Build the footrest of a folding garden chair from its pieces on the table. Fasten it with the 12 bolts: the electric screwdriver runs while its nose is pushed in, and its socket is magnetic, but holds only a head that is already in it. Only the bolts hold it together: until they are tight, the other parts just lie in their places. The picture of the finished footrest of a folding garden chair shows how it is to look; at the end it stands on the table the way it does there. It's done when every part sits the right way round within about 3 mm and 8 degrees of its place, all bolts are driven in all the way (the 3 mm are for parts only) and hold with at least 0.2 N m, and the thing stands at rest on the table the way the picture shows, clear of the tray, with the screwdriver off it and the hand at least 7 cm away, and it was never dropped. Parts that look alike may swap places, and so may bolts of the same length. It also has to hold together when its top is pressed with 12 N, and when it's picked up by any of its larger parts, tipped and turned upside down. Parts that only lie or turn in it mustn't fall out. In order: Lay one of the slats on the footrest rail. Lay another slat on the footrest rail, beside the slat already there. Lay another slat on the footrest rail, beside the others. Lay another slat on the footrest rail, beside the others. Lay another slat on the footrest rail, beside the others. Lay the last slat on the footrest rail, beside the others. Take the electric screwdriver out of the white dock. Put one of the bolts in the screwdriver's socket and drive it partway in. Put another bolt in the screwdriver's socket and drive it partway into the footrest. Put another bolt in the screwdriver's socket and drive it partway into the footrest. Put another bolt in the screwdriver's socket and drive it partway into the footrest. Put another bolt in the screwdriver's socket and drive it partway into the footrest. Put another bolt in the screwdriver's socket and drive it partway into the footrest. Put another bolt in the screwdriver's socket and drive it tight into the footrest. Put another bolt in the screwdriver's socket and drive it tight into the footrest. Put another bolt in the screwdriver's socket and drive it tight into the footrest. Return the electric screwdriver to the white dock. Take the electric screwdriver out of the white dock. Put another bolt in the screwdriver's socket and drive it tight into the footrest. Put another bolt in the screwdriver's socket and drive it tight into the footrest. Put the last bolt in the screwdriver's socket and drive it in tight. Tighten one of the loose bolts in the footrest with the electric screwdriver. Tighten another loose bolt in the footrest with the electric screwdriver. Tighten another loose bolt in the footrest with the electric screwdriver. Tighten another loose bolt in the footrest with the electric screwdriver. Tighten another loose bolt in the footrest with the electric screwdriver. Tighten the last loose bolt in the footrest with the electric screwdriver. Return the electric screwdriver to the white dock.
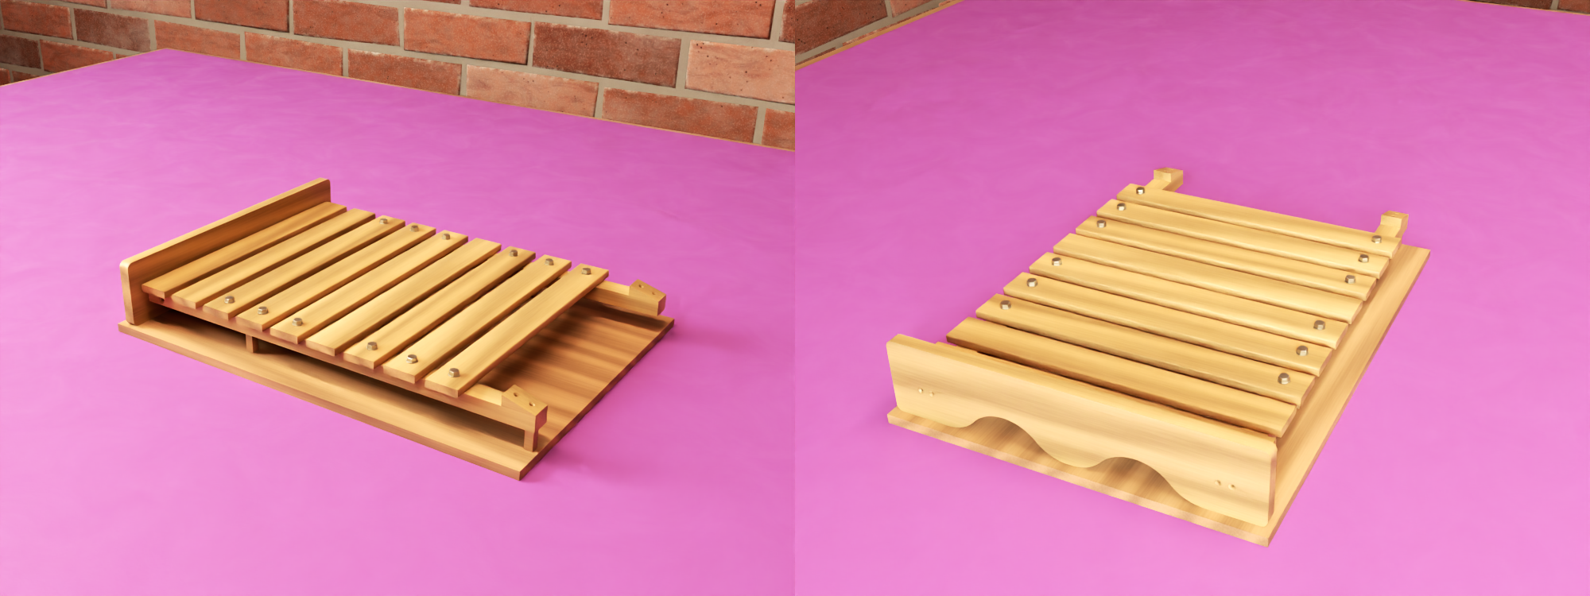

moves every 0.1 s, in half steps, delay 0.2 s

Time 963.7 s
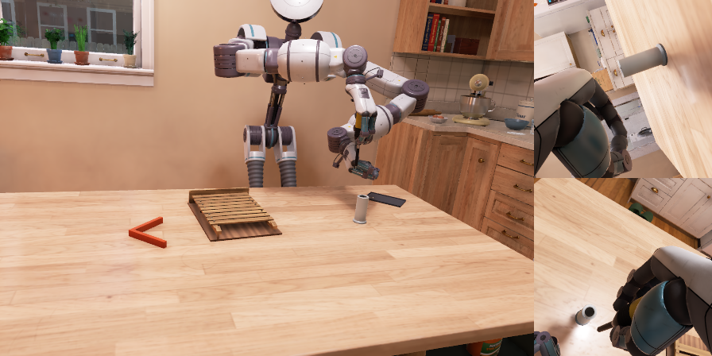C517 R579564595498598522519521404021t522539652i533579654m509581654e461512643 L612603620585534460544497590000t524450633i528435635m509446587e667534721

R401524455500492497500 L510504520528494526500e523470517
R402530459499492499500e421512517 L511508522530496527500
R405530459497494500500 L511508522528496529500
R405526459497494500500 L513506521527496530500
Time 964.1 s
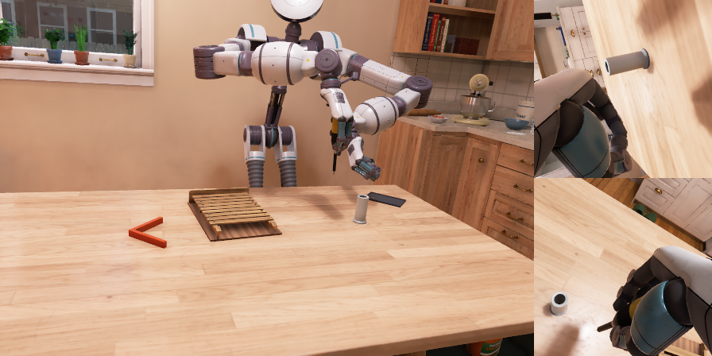C517 R558569586499598522525522406021t522539652i533579654m509581654e444515646 L614605625579555472542485590000t524450633i528435635m509446587e671529724

R405530459497494500500e433510524 L513510523524496533500
R403534460496494501500 L514512525522496534500
R404536462494494502500 L515514526519498534500
R407538465494492502500 L515516526518498535500
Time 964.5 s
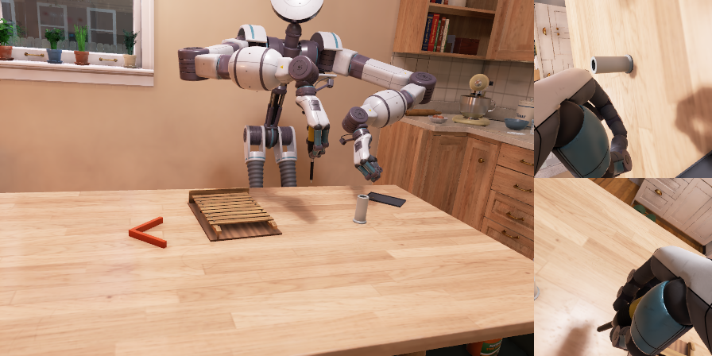C517 R539576578498598520530520407021t522539652i533579654m509581654e430517651 L615608630566573486544477587000t524450633i528435635m509446587e676526731

R408540466493492504500e445508525 L517516525515496538500
R411542466490492506500 L517516525512496538500
R422552473490492506500 L517520528509496537500
R436558479490494506500 L517520528508496539500e525496555
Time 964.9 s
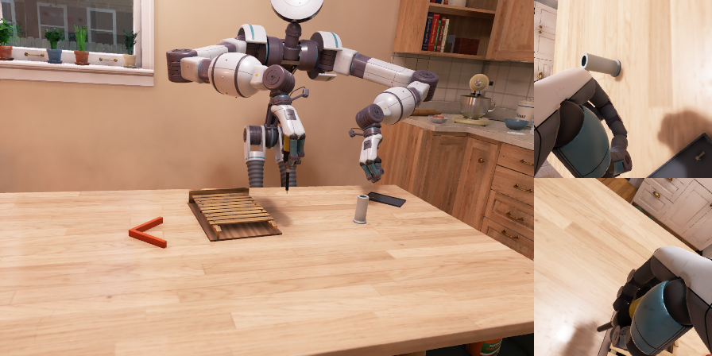C517 R520584571495599515534516407021t522539652i533579654m509581654e420520657 L617611635547588496548478585000t524450633i528435635m509446587e681525740

R457552488 L518522527503494540500
R476534492 L517520525501492540500
R493514498 L514524528499492538500
L515522526496492538500
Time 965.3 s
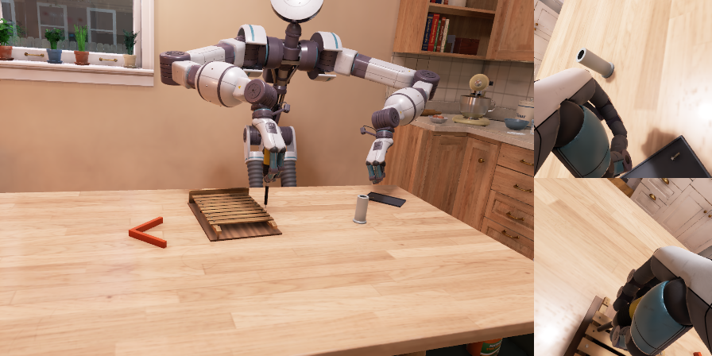C517 R508595567491599510537513408021t522539652i533579654m509581654e415523660 L619615641523597501550487586000t524450633i528435635m509446587e686525751

R501498501 L514526525494490538500
L514526525491488538500
L511530525489488536500
L511534522488488532500e506512546
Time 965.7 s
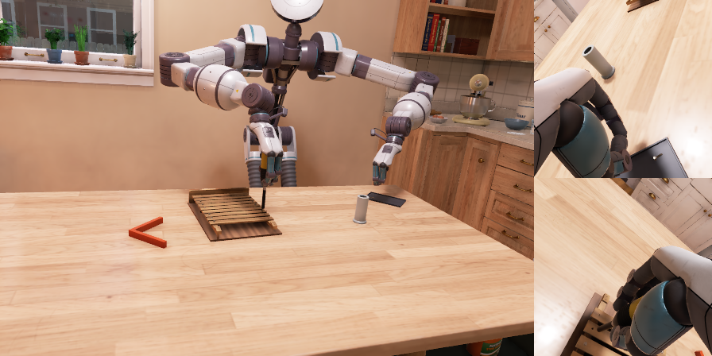C517 R508596567491599510537512408021t522539652i533579654m509581654e415524660 L621620646497600500546502589000t524450633i528435635m509446587e689528762

L507536517492492521500
L505532512495496510500
hold
L500508503
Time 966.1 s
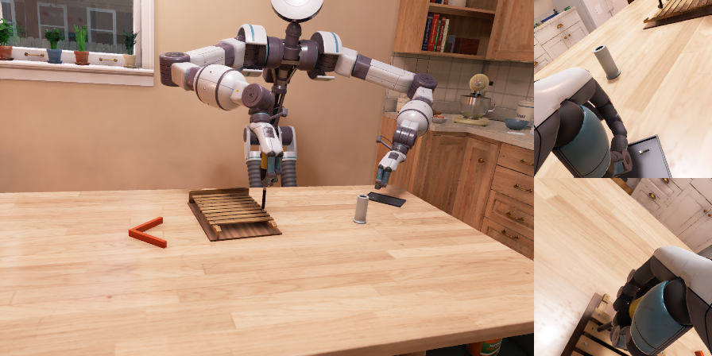C517 R508596567491599510537512408021t522539652i533579654m509581654e415523660 L622626649479597493538515591000t524450633i528435635m509446587e690530769

Rt500523492
hold
L500500500
hold
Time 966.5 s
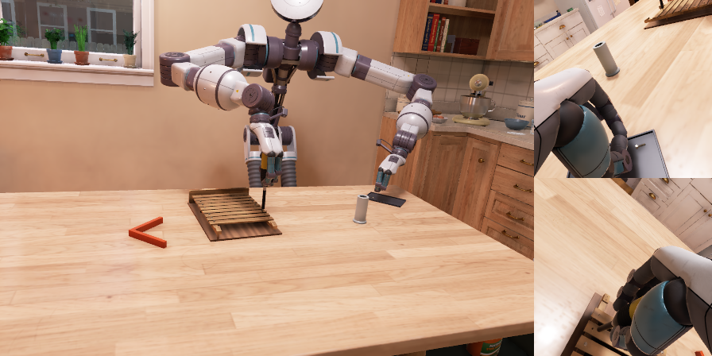C517 R507596567491599510537513408021t522539652i533579654m509581654e415523660 L622628650478597492538515591000t524450633i528435635m509446587e690531769

hold
hold
hold
hold
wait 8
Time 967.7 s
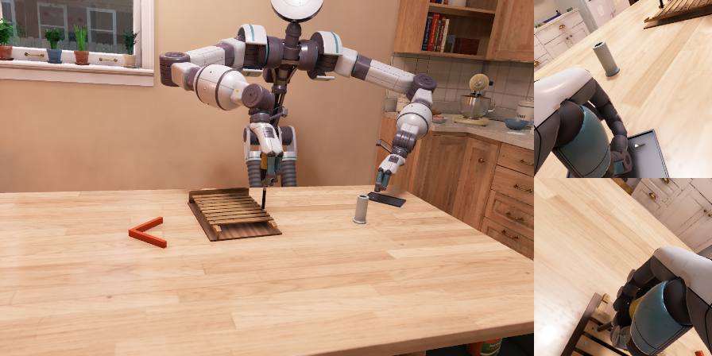C517 R508596567491599510537513408021t522539652i533579654m509581654e415523660 L622628650478597493538515591000t524450633i528435635m509446587e690531769

hold
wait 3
R501498501500498500500
R505498503499494501500
R510498505499494501500
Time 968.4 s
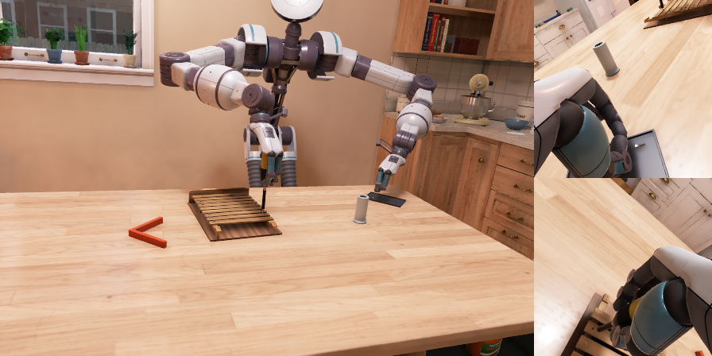C517 R508596567491599510537513408021t522539652i533579654m509581654e415523660 L622628650478597493538515591000t524450633i528435635m509446587e690531769

R510498505500494500500
R508500503500494500500
R504500502500494500500
R503502503500494500500
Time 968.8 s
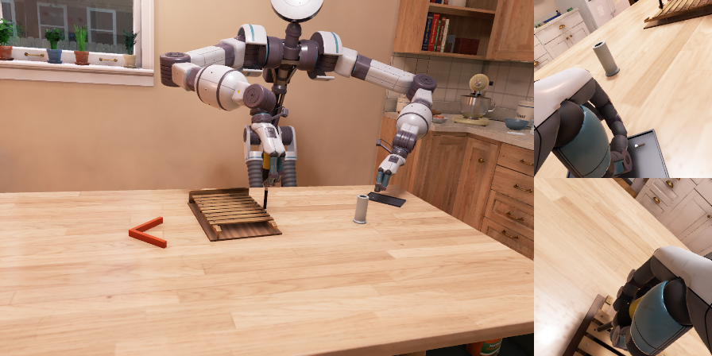C517 R509596567490599509541512410021t522539652i533579654m509581654e416524660 L622628650478597493538515591000t524450633i528435635m509446587e690531769

R499500501500494500500
R499502501500492500500
R500502500500492500500
R500504500500494500500
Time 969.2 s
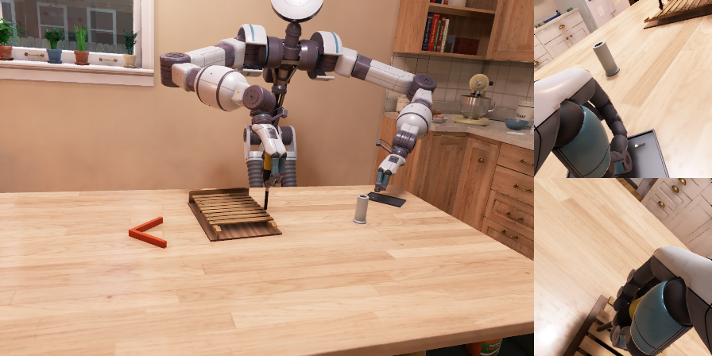C517 R509597568489599508545512412021t522539652i533579654m509581654e416524660 L622628650478597493538515591000t524450633i528435635m509446587e690531769

R500504500500494500500
R500502500500494500500
R500500500500494500500i500494498
R501498499499494499500
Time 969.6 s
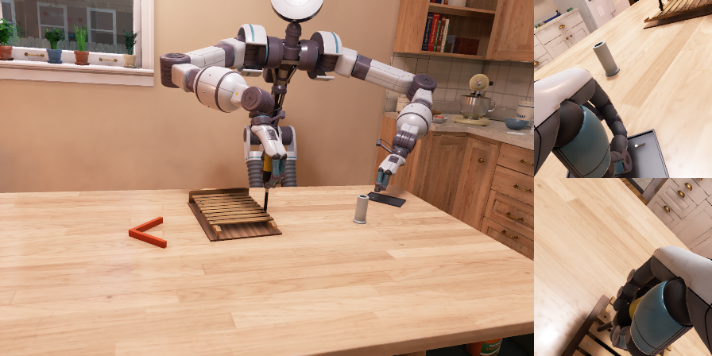C517 R509598568489599508549513414021t522539652i533579654m509581654e416525660 L622628650478597493538515591000t524450633i528435635m509446587e690531769

R503498497499494499500
R503498497500494500500i499494499e502494496
R501500499500494500500
R500502500500492500500
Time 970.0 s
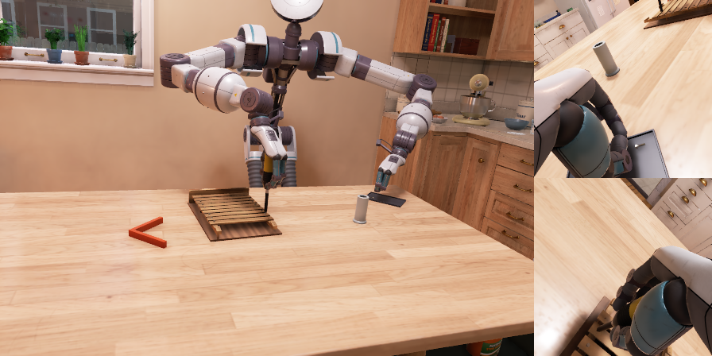C517 R510599567489599507553512416021t522539652i534579654m509581654e416524660 L622628650478597492538515591000t524450633i528435635m509446587e690531769

R498500504501494499500
R498500504501494499500
R497500505500494500500
R498500504500494500500
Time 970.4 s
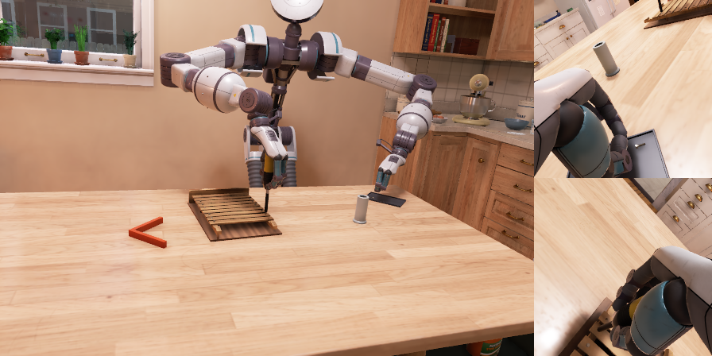C517 R510599567489599507557512418021t521539652i534579654m509581654e415524660 L622628650478597492538515591000t524450633i528435635m509446587e690531769

hold
hold
hold
hold
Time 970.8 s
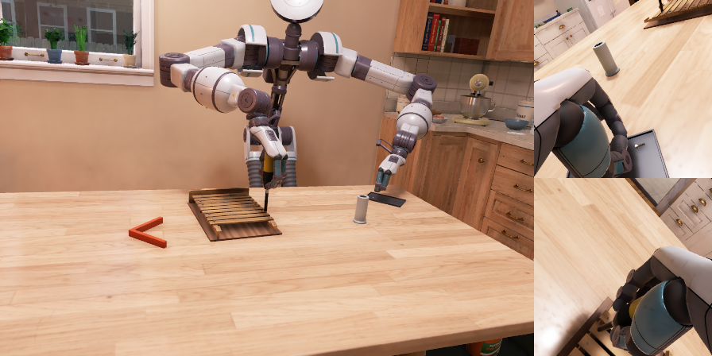C517 R509599568489599507559512420021t521539652i534579654m509581654e415524660 L622628650478597493538515591000t524450633i528435635m509446587e690531769

hold
hold
hold
hold
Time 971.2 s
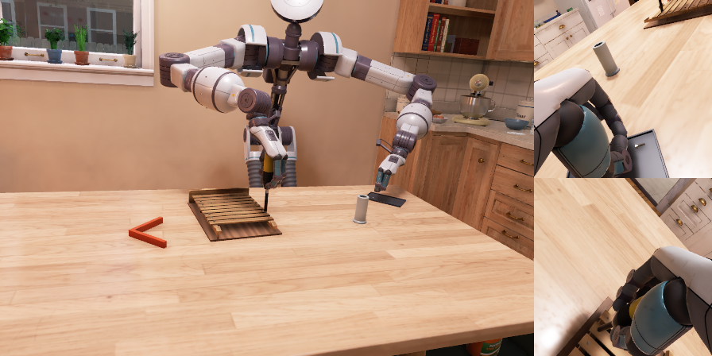C517 R509599568489599507559512420021t521539652i534579654m509581654e415524660 L622628650478597493538515591000t524450633i528435635m509446587e690531769

hold
hold
hold
hold
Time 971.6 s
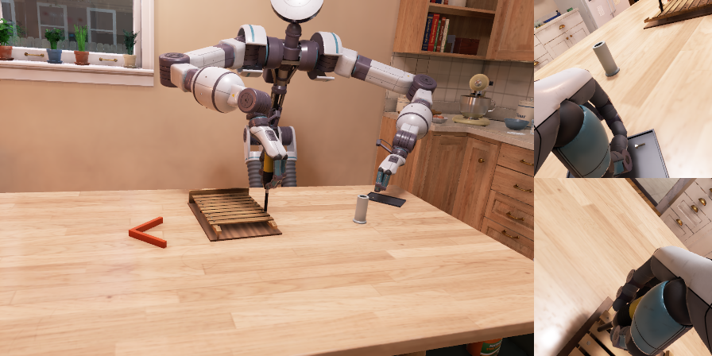C517 R509599568489599507559512420021t521539652i534579654m509581654e415524660 L622628650478597493538515591000t524450633i528435635m509446587e690531769

R501500499
R502500496
R503498495t501522493
hold
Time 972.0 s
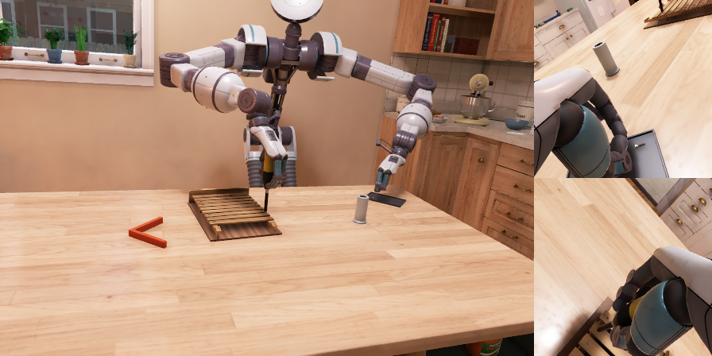C517 R509599568489599507559512420021t521539652i534579654m509581654e415524660 L622628650478597492538515591000t524450633i528435635m509446587e690531769

R500498500
R498498504
R497498505
R497498505
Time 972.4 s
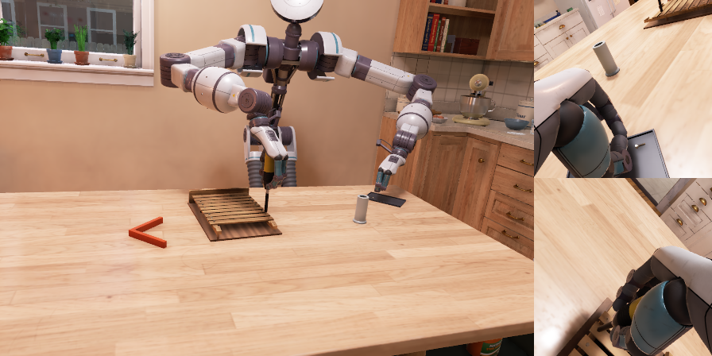C517 R510599567489599507559512420021t522539652i534579654m509581654e415524660 L622628650478597493538515591000t524450633i528435635m509446587e690531769

hold
hold
hold
hold
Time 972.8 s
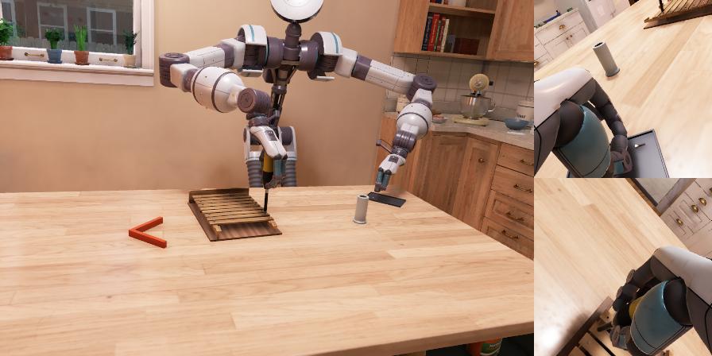C517 R509599568489599507559512420021t522539652i534579654m509581654e415524660 L622628650478597493538515591000t524450633i528435635m509446587e690531769

Ri498493498
hold
hold
hold
Ri499493498
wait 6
R500498503
hold
hold
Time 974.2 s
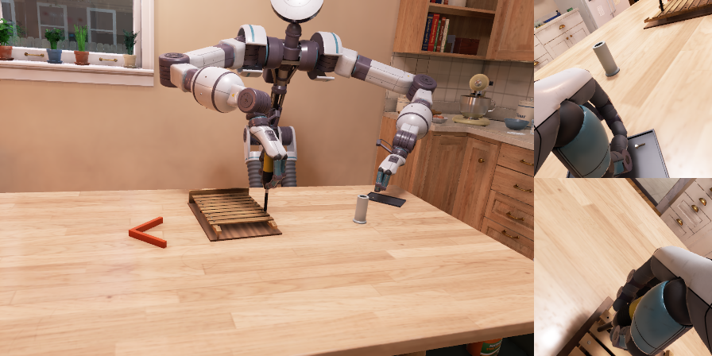C517 R509599568489599507559512420021t522539652i533579654m509581654e414524660 L622628650478597493538515591000t524450633i528435635m509446587e690531769

R500500497
R500500494
R503500495
hold
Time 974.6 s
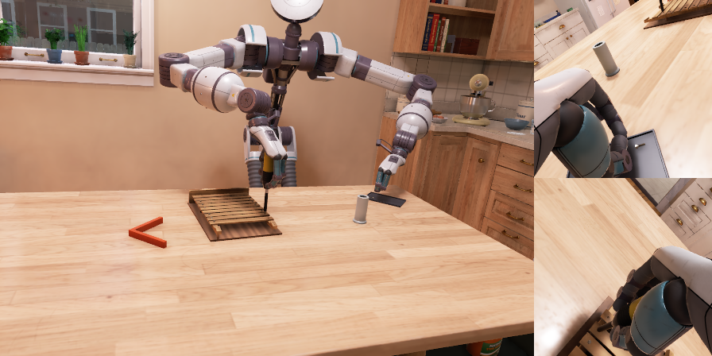C517 R509599568489599507559512420021t522539652i533579654m509581654e415524660 L622628650478597492538515591000t524450633i528435635m509446587e690531769

hold
hold
hold
hold
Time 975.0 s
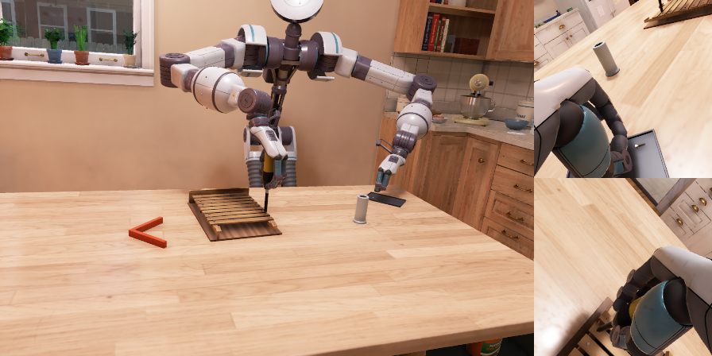C517 R509599568489599507559512420021t522539652i533579654m509581654e415524660 L622628650478597493538515591000t524450633i528435635m509446587e690531769

hold
hold
hold
hold
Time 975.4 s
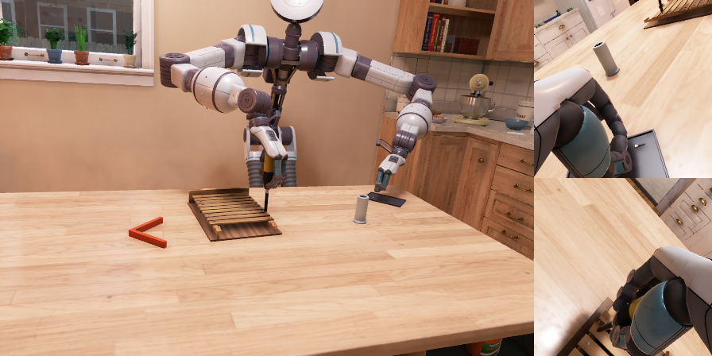C517 R509599568489599507559512420021t522539652i533579654m509581654e415524660 L622628650478597493538515591000t524450633i528435635m509446587e690531769

hold
hold
hold
hold
R499500501
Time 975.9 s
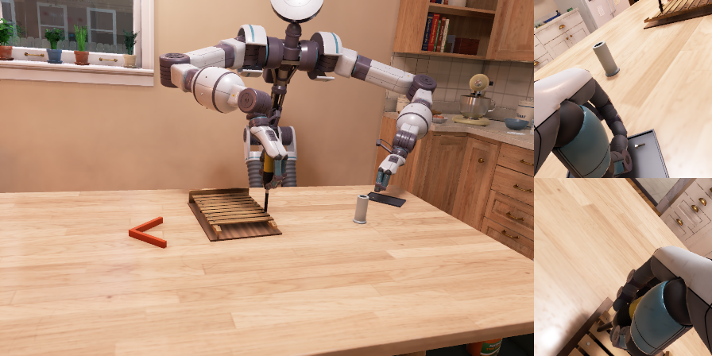C517 R509599568489599507559512420021t522539652i533579654m509581654e415524660 L622628650478597493538515591000t524450633i528435635m509446587e690531769

R498500504
R497500505
hold
R501494499
R504496496
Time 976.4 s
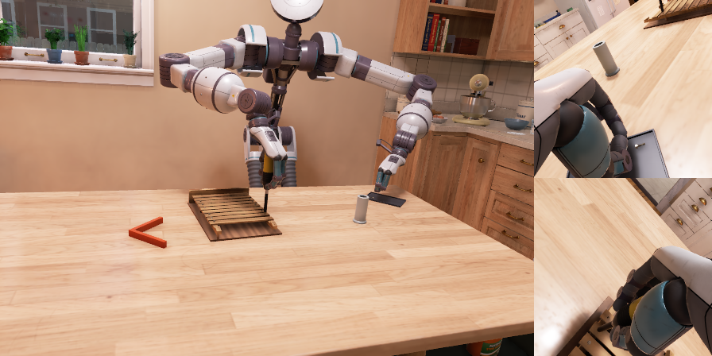C517 R509599568489599507559512420021t522539652i533579654m509581654e414525660 L622628650478597493538515591000t524450633i528435635m509446587e690531769

R506498495
hold
R501498499
hold
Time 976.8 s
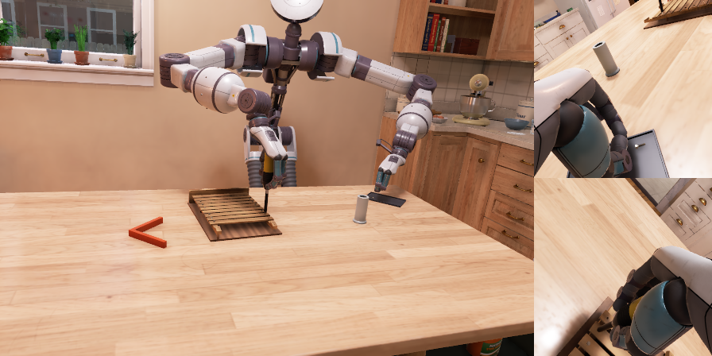C517 R510599567489599507559512420021t522539652i533579654m509581654e415525660 L622628650478597493538515591000t524450633i528435635m509446587e690531769

hold
hold
hold
hold
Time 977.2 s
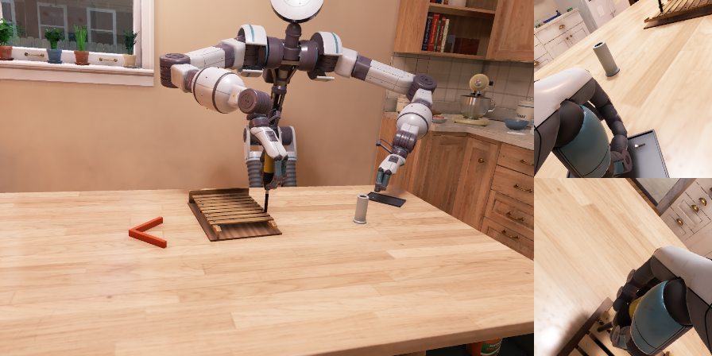C517 R510599567489599507559512420021t522539652i533579654m509581654e415525660 L622628650478597493538515591000t524450633i528435635m509446587e690531769

hold
hold
hold
hold
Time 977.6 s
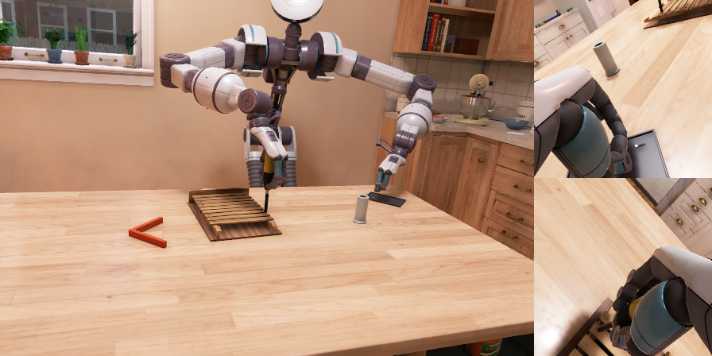C517 R510599567489599507559512420021t522539652i533579654m509581654e415525660 L622628650478597493538515591000t524450633i528435635m509446587e690531769

hold
hold
hold
hold
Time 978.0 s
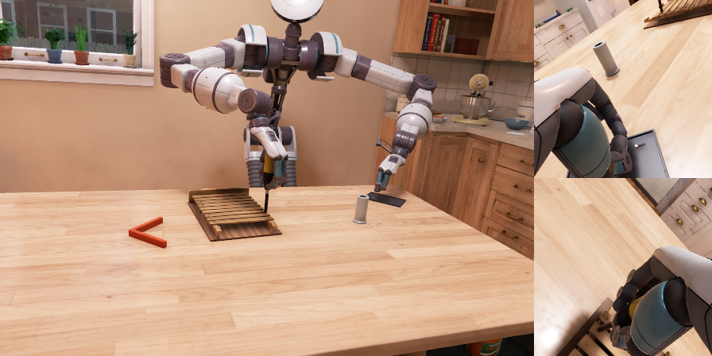C517 R510599567489599507559512420021t522539652i533579654m509581654e415525660 L622628650478597493538515591000t524450633i528435635m509446587e690531769

R500498500
R499498499
R500500500
R500500500
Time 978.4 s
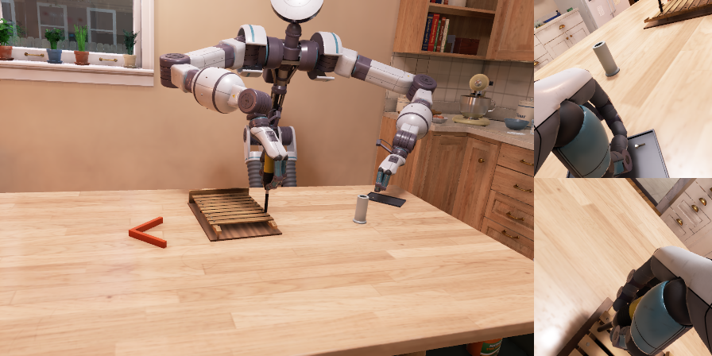C517 R510599567489599507559512420021t522539652i533579654m509581654e415525660 L622628650478597493538515591000t524450633i528435635m509446587e690531769

R499502501
hold
R500500503
R500500503
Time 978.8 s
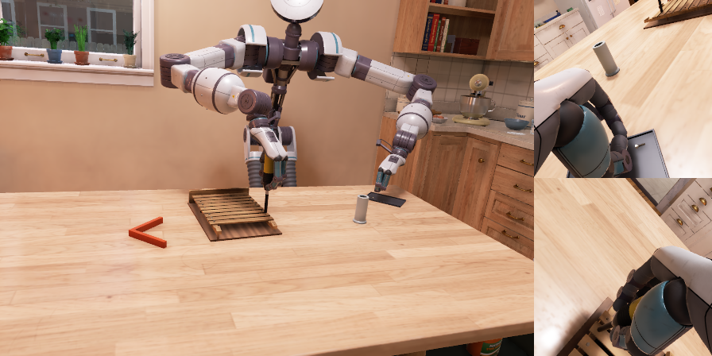C517 R509600567489599507559512420021t522539652i533579654m509581654e415525660 L622628650478597493538515591000t524450633i528435635m509446587e690531769

R500500506
hold
R500500500
R502500496
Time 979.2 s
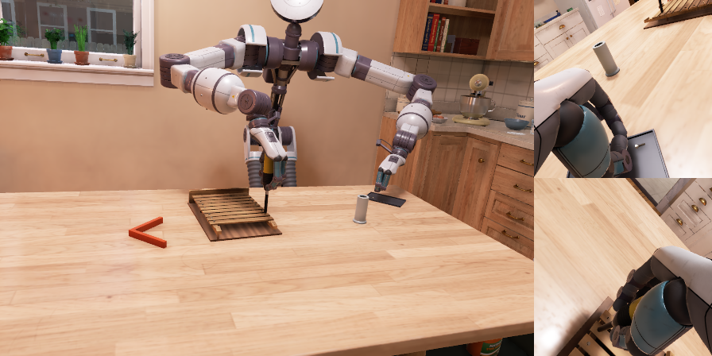C517 R509600568489599507559512420021t522539652i533579654m509581654e415525660 L622628650478597493538515591000t524450633i528435635m509446587e690531769

hold
R503500497m500487495
R503500495
hold
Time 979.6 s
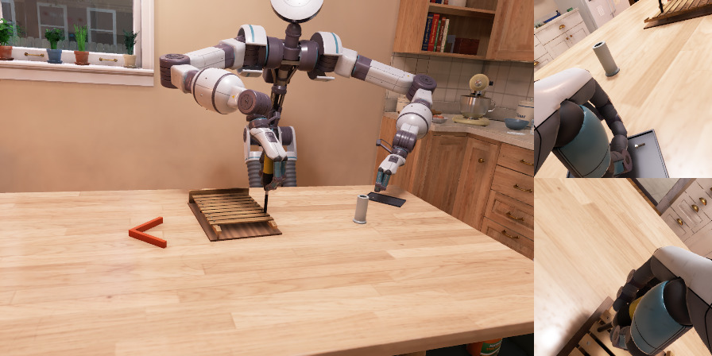C517 R509600568488599507559512420021t522539652i533579654m509581654e415525660 L622628650478597493538515591000t524450633i528435635m509446587e690531769

hold
hold
hold
R501500499
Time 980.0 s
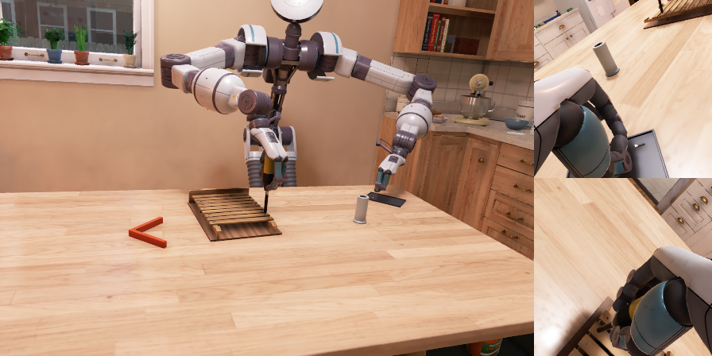C517 R510600567488599507559513420021t522539653i533579654m509581654e416525659 L622628650478597492538515591000t524450633i528435635m509446587e690531769

hold
hold
hold
hold
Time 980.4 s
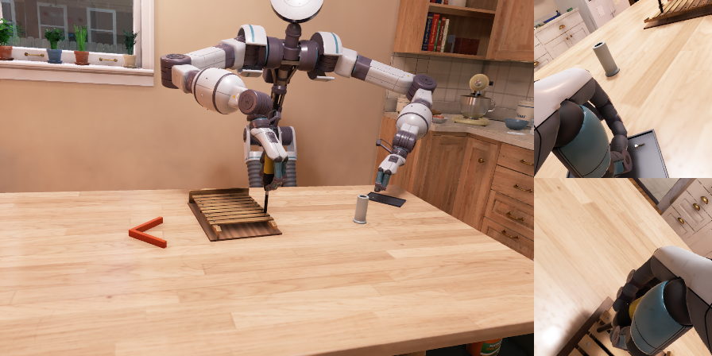C517 R510600567488599508559513420021t522539653i533579654m509581654e416525659 L622628650478597492538515591000t524450633i528435635m509446587e690531769

hold
hold
hold
hold
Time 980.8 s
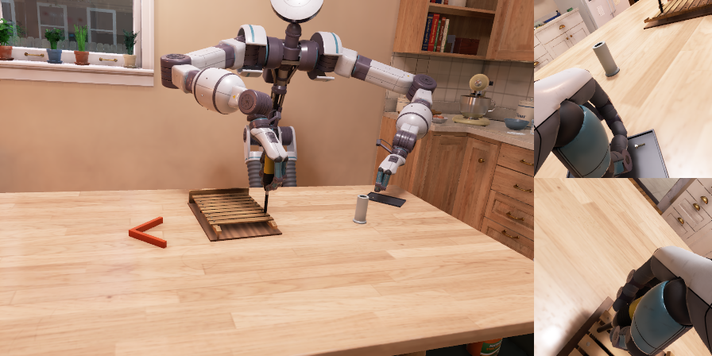C517 R510600567488599508559513420021t522539653i533579654m509581654e416525659 L622628650478597492538515591000t524450633i528435635m509446587e690531769

hold
hold
hold
R499502501
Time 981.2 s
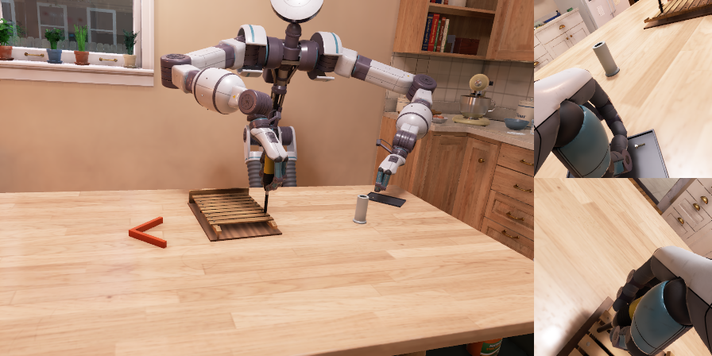C517 R510600567488599508559513420021t522539653i533579654m509581654e416525659 L622628650478597492538515591000t524450633i528435635m509446587e690531769

R498502504
R498504504
hold
R500508500
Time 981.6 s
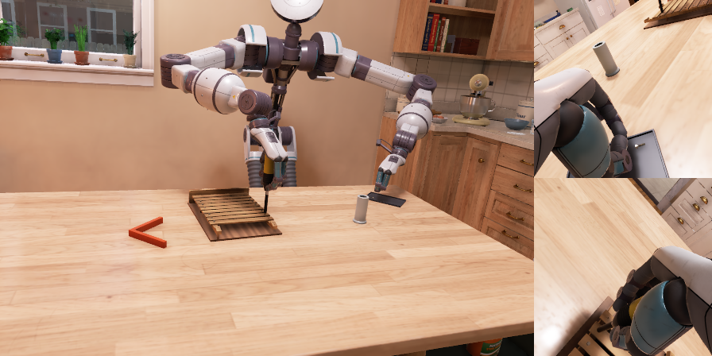C517 R509600567488599507559513420021t522539653i533579654m509581654e416525660 L622628650478597492538515591000t524450633i528435635m509446587e690531769

R500510500
R500510500e501498499
R500508500
hold
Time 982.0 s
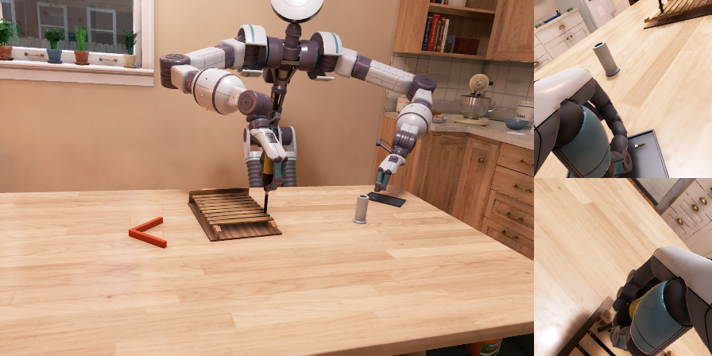C517 R509600568488599507559512420021t522539653i533579654m509581654e416525660 L622628650478597492538515591000t524450633i528435635m509446587e690531769

hold
hold
hold
hold
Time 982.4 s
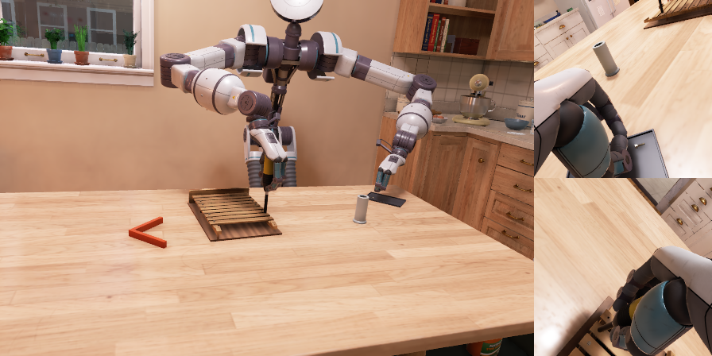C517 R509601568488599507559512420021t522539653i533579654m509581654e416525660 L622628650478597492538515591000t524450633i528435635m509446587e690531769

hold
hold
hold
hold
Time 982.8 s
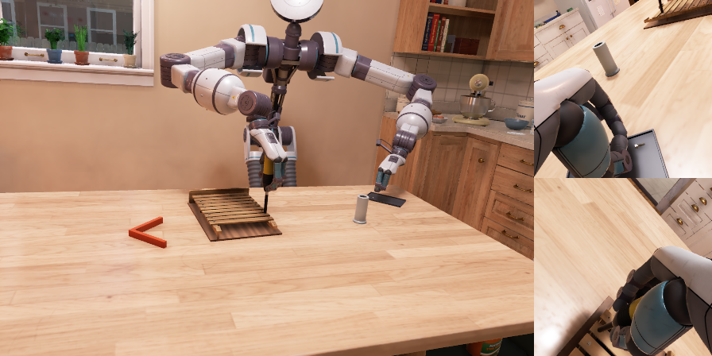C517 R509601568488599507559512420021t522539653i533579654m509581654e416525660 L622628650478597492538515591000t524450633i528435635m509446587e690531769

hold
hold
Rt502523493
hold
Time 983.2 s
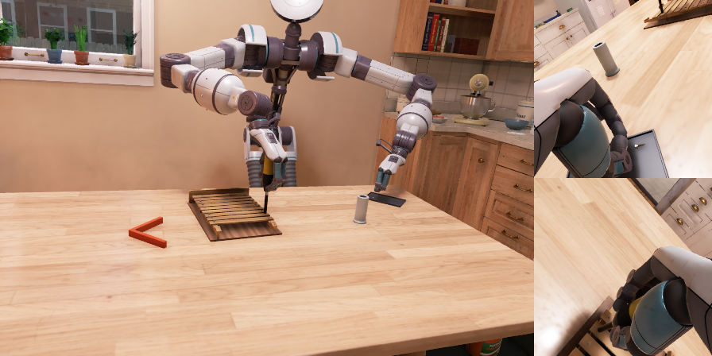C517 R509601568488599507559512420021t522539653i533579654m509581654e416525660 L622628650478597492538515591000t524450633i528435635m509446587e690531769

hold
R500508500t502523492
hold
hold
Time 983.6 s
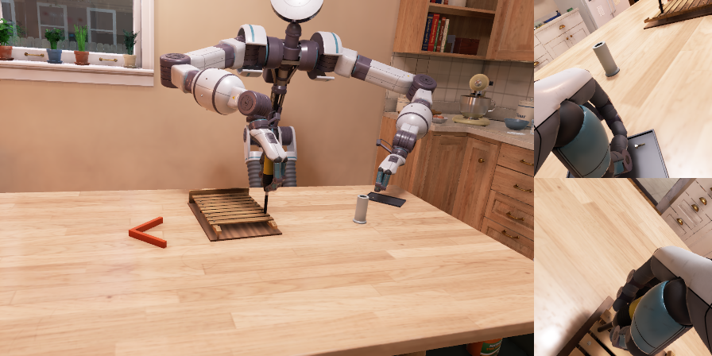C517 R509601568488599507559512420021t522539653i533579654m509581654e416525660 L622628650478597492538515591000t524450633i528435635m509446587e690531769

R500508500
hold
hold
R500508500
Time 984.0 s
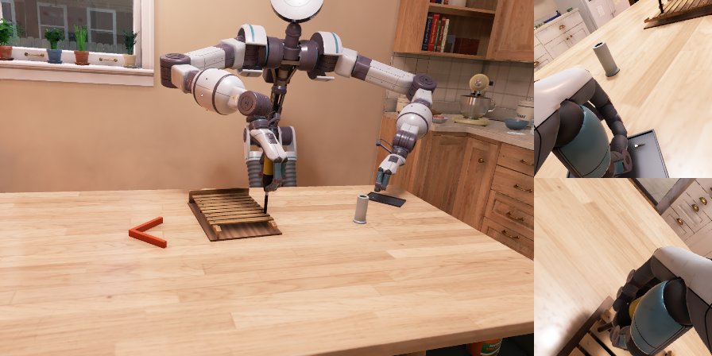C517 R509601568488599507559512420021t522539653i533579654m509581654e416525660 L622628650478597492538515591000t524450633i528435635m509446587e690531769

hold
hold
R500508500
hold
